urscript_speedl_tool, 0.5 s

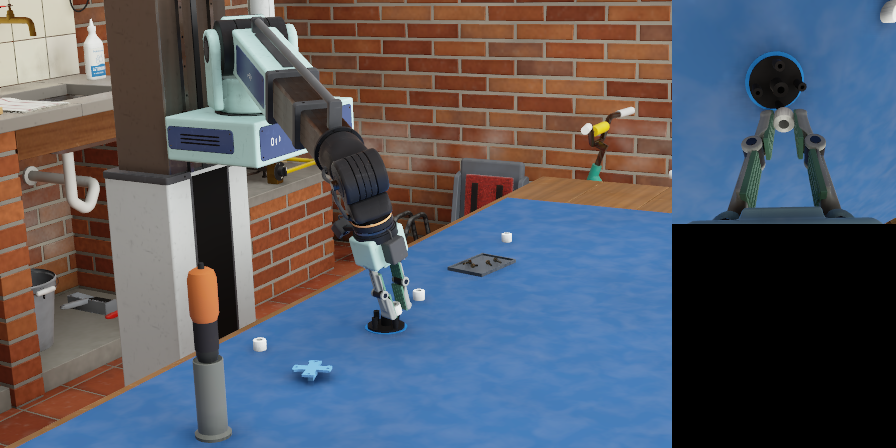R 70 572 1688, 21 96 18, 75 -28 60, 20. Base. Camera 1379, -1 25 97, 100 4 0

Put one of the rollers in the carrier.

speedl(in_tool([0.004, -0.009, 0.009, -0.12, -0.01, 0.00]), a=5)
rq_move(231)
set_base([0.000, 0.000, 0.000])
